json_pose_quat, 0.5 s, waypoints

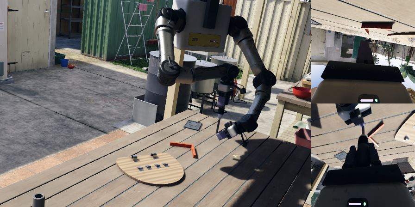R 366 3 299, 1 0 -100, 52 -85 1, 31. L 380 15 113, -56 -51 -65, 68 -73 0, 0. Base. Camera 1803 -1072 801, -86 41 -30, 39 91 13
{"right": {"position": [0.366, 0.003, 0.299], "rotation": [0.003, 0.963, 0.269, 0.002], "gripper": 0.031}, "left": {"position": [0.380, 0.015, 0.113], "rotation": [0.151, 0.846, 0.331, -0.389], "gripper": 0.000}, "base": [0.000, 0.000, 0.000]}

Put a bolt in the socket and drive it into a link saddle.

{"right": {"position": [0.367, 0.003, 0.299], "rotation": [0.002, 0.911, 0.413, 0.003], "gripper": 0.000}, "left": {"position": [0.380, 0.014, 0.113], "rotation": [0.151, 0.846, 0.332, -0.388]}}
